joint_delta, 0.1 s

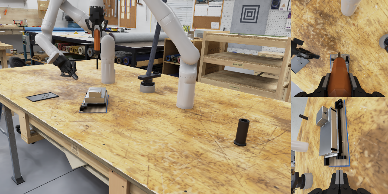R joints -41 49 -28 112 -28 56 73, 382 -246 868, -20 77 -60, 46 -47 -76, 0. L joints 54 38 -35 49 21 98 52, 265 -179 1117, 0 0 -100, -75 66 0, 32. Camera 1137 976 1203, -72 -62 -31, -67 74 5

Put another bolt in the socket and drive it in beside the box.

R552461542491485492375500 L500499500499500501500468
